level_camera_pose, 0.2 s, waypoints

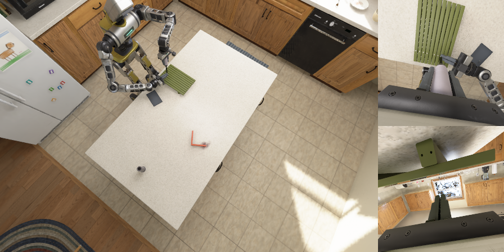R -165 1270 896, 71 9 70, -70 0 71, 2. L -155 1101 901, -1 100 0, -59 0 -81, 34. Base. Camera 1364, 3 95 30, 100 -4 0
R459817474571509570430500571002 L461775475499600500441500419034 B500500500

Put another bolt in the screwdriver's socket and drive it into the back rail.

R459817474571509570430500571000 L461777475499600500441500419024
